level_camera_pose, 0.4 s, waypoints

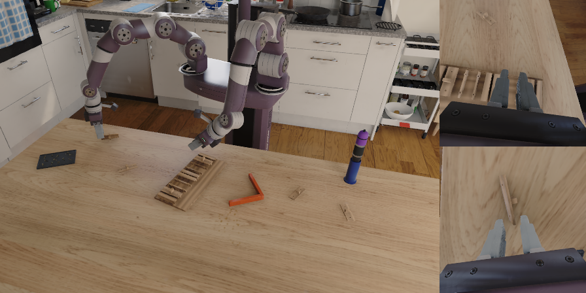R -544 838 1275, 0 100 0, 28 0 -96, 28. L -99 739 1046, -61 71 35, 50 0 87, 18. Base. Camera 876, 0 58 81, 100 0 0
R364709569500600500528500404028 L475685512439571535550500587018 B500500500

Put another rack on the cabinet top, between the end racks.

R364715569499600500527500404028 L475685512439571535550501587018
